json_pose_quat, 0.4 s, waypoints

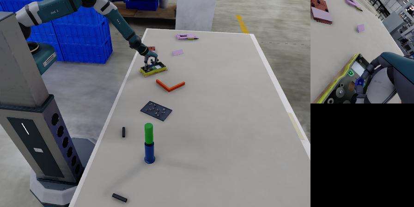R 458 -540 800, -3 -3 -100, 62 -79 0, 9, tips 18 29 107, 18 62 108, 7 44 66. Base. Camera -761 -729 1551, 74 10 -66, 13 -99 0
{"arm": {"position": [0.458, -0.540, 0.800], "rotation": [0.007, 0.945, 0.326, -0.017], "gripper": 0.009, "thumb": [0.018, 0.029, 0.107], "index": [0.018, 0.062, 0.108], "middle": [0.007, 0.044, 0.066]}, "base": [0.000, 0.000, 0.000]}

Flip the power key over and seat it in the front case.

{"arm": {"position": [0.470, -0.554, 0.778], "rotation": [0.007, 0.945, 0.326, -0.018], "gripper": 0.005, "thumb": [0.018, 0.031, 0.105], "index": [0.019, 0.058, 0.107]}, "base": [0.000, 0.000, 0.001]}
